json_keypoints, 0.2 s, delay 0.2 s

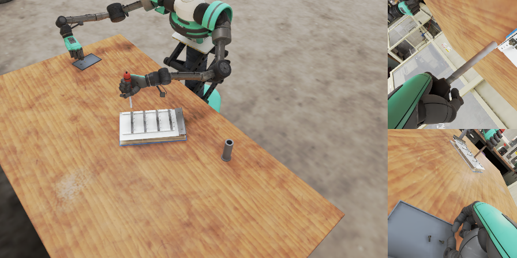R 622 -369 39, 5 8 -100, 17 98 9, 2, tips 18 35 106, 18 59 108, 6 44 74, -10 40 66, -21 39 59. L 775 173 184, 99 0 -12, 2 99 16, 0, tips 35 -64 103, 20 -38 67, 5 -36 67, -9 -32 62, -22 -31 61. Base. Camera 1405 1048 1115, -55 -39 -74, -63 77 6
{"right": {"points": [616.5, -379.1, 158.7, 620.2, -379.9, 38.3, 623.9, -358.8, 40.2], "thumb": [17.6, 35.0, 106.1], "index": [18.2, 59.5, 107.9], "middle": [6.4, 43.5, 74.1], "ring": [-9.7, 39.9, 65.8], "little": [-21.4, 38.9, 59.1]}, "left": {"points": [655.7, 173.1, 198.4, 775.1, 182.7, 185.7, 774.6, 162.9, 182.6], "thumb": [35.2, -64.0, 102.8], "index": [20.1, -37.9, 67.4], "middle": [5.3, -36.3, 67.5], "ring": [-9.5, -32.2, 62.2], "little": [-22.1, -31.0, 60.6]}, "base": [0.0, 0.0, 0.000]}

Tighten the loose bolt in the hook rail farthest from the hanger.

{"right": {"points": [616.4, -379.0, 158.8, 620.1, -379.7, 38.4, 623.8, -358.7, 40.2], "thumb": [17.6, 35.1, 106.1], "index": [18.1, 59.1, 107.6], "middle": [6.4, 43.5, 73.7], "ring": [-9.7, 39.8, 65.8], "little": [-21.2, 38.9, 59.1]}, "left": {"points": [665.5, 183.8, 191.9, 784.9, 193.3, 178.8, 784.4, 173.6, 175.6], "thumb": [34.7, -65.3, 102.1], "index": [20.1, -45.8, 56.4], "middle": [4.7, -46.3, 59.5], "ring": [-10.5, -42.2, 57.2], "little": [-21.2, -39.1, 47.9]}, "base": [0.1, 0.1, 0.000]}
